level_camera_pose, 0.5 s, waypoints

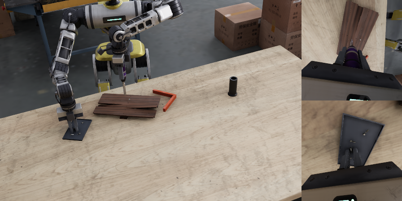R -437 1123 1347, 2 100 -7, 97 0 25, 12. L -196 931 1495, 0 100 0, 13 0 99, 33. Base. Camera 1139, -4 59 81, 100 7 0
R391781587502600493597500525012 L451733624500600500513500599033 B500500500

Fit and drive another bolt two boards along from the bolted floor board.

R391781587502600493597500525000 L451732624500600500513500599015
